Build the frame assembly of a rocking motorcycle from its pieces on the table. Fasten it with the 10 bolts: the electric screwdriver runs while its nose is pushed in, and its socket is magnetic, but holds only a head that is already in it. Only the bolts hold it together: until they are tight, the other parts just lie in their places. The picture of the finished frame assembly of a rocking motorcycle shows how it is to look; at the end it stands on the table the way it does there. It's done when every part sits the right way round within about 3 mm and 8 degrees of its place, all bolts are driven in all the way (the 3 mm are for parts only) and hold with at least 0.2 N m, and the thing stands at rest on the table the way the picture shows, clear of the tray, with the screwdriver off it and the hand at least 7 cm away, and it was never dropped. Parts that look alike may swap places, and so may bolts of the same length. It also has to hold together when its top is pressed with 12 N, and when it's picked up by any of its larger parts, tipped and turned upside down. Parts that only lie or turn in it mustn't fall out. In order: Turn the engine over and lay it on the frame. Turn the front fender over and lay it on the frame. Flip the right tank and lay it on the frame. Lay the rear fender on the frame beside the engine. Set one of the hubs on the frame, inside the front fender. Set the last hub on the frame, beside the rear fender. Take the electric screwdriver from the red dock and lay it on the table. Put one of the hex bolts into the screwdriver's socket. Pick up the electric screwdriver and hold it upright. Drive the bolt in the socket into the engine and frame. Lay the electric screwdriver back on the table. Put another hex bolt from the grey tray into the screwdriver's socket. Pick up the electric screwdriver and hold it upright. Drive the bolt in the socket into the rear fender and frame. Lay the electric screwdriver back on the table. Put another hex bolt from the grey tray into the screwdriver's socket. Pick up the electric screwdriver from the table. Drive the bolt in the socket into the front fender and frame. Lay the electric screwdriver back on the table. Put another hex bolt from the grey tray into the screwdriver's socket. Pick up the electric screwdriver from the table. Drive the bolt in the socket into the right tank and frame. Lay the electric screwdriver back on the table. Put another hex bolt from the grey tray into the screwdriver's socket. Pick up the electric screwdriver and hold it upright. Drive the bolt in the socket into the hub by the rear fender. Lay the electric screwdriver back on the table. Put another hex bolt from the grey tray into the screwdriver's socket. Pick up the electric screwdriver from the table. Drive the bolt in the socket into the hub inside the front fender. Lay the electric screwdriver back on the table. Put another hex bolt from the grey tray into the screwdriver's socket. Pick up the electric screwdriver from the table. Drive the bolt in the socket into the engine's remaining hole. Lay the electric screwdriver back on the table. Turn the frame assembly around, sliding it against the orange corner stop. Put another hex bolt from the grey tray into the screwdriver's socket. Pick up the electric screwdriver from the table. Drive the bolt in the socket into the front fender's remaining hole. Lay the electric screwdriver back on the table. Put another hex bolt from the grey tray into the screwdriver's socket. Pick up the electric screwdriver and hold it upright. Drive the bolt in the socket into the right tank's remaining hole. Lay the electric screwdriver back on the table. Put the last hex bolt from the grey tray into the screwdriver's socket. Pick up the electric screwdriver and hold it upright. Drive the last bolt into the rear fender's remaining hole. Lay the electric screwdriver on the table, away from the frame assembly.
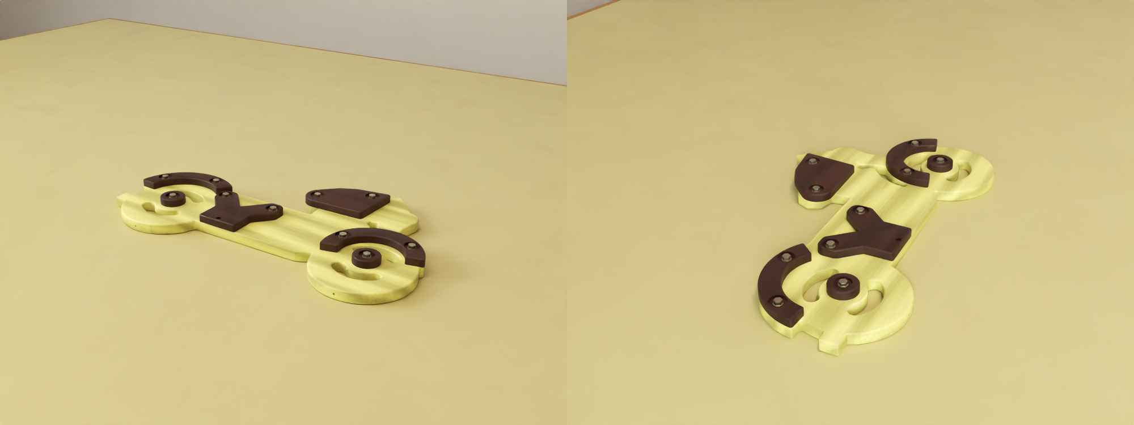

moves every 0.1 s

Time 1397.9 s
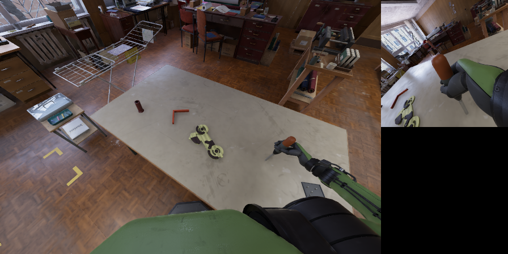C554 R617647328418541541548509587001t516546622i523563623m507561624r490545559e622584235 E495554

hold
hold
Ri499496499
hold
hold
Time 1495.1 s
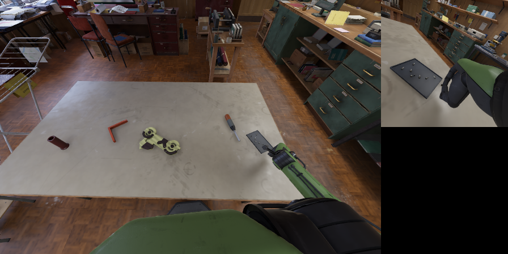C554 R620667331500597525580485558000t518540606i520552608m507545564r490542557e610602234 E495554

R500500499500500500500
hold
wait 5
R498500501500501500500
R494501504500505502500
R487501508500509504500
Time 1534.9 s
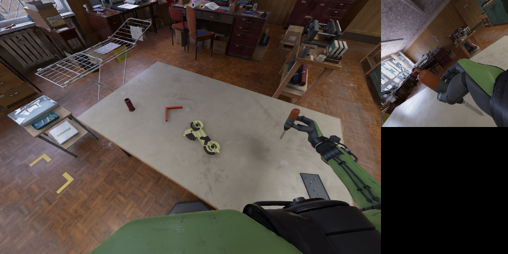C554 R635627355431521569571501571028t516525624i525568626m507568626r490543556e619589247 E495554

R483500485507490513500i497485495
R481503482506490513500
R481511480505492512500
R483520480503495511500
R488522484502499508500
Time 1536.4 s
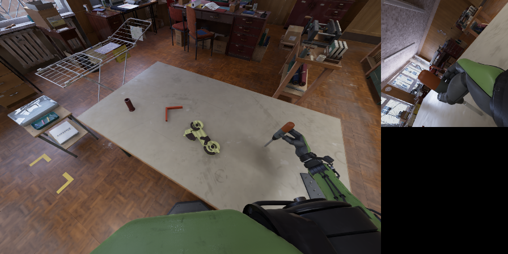C554 R625637343420494560559510580028t515525624i523568625m506568626r490543556e611601246 E495554

hold
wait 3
Ri499485496
hold
hold
hold
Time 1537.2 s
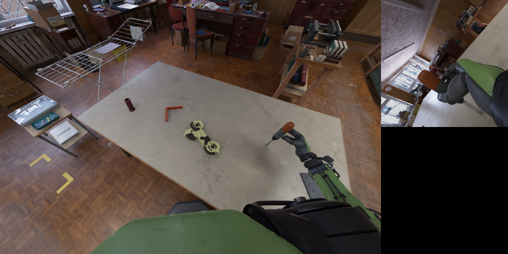C554 R625637343420494560559510580028t515525624i524568625m506568626r490543556e611601246 E495554

hold
hold
hold
hold
Rt504529490
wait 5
R500501499500501500500
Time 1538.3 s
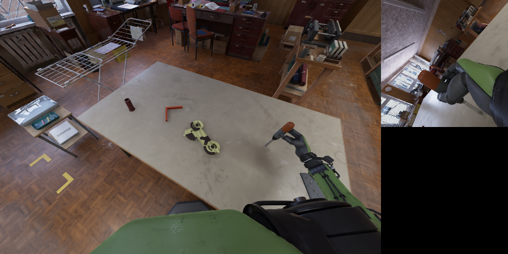C554 R625637343420494560559510580028t515525624i524568625m506568626r490543556e611601246 E495554

R500505499501501499500t505529490
R500505499501501499500
Rt504526491i498487496m499486494
R500500500500500500500t501512497i499494499m499493498
Rt499500500i500501500m500501500
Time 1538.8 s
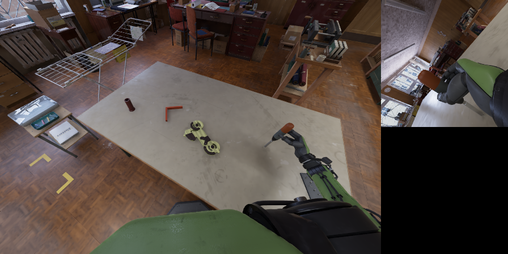C554 R625638343421494561561509579029t516524624i524568625m506568626r490543556e610602246 E495554

Rt500499500i500502500m500502500
Rt500498500i500503500m501503500
Rt500497500i500503500m500503500
hold
hold
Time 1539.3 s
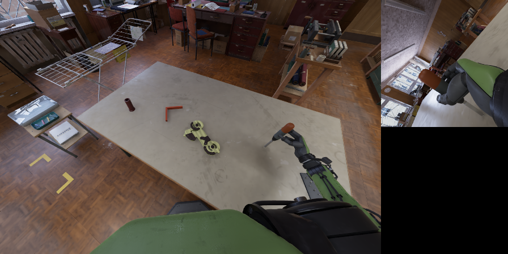C554 R625638343421494561561509579036t515521624i524572626m506572626r490543556e610602246 E495554

hold
hold
R499500500r500499502
R498500500499500499500
R498500501497500497500
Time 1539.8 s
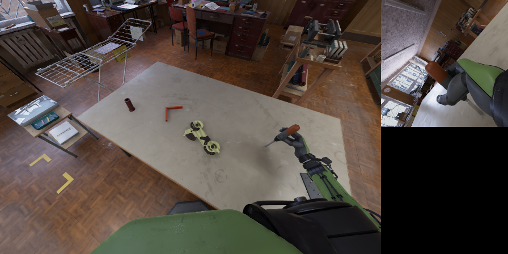C554 R625638343421495561561509579038t515520625i524573626m506573626r490542557e611602246 E495554

R498499501496500496500i500499500
R498499502496500495500
R498500502496500495500
R498500502496500495500
R498500501496500496500
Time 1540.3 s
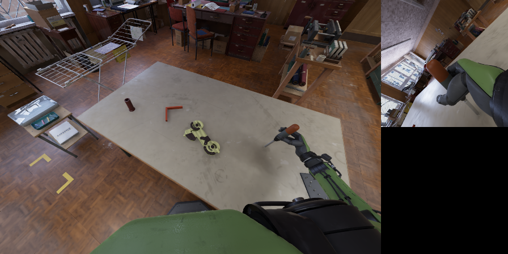C554 R624639344421506561562510578038t515520625i524572626m506573626r490542558e614598243 E495554

R498500501496500496500
R498500501496500496500
R497499502497500495500
R497500502497500495500
R498500501496500495500
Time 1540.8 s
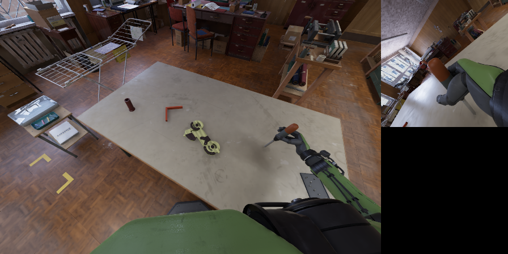C554 R623639344422515561562510578038t515520625i524572626m506573626r490542558e616595241 E495554

R498500501496500495500r500500499
R498500501496500495500
R498500502496500496500
R498500502496500496500
R497500501497500495500
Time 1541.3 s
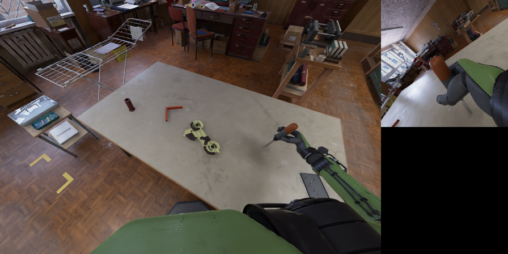C554 R622639345424526560563510577038t515520625i524572626m506573626r490542557e619590240 E495554

R498500501497501495500
R498500501496501495500
R498500501496501495500
R498500502497500495500
R498501502497500495500
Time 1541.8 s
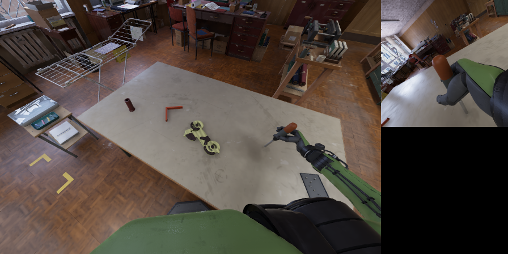C554 R621640346427536559565509575038t515520625i524572626m506573626r490542557e621586240 E495554

R498501501
R499500500499500498500
hold
hold
R499499500t500502500i499499500m500497500r500498505
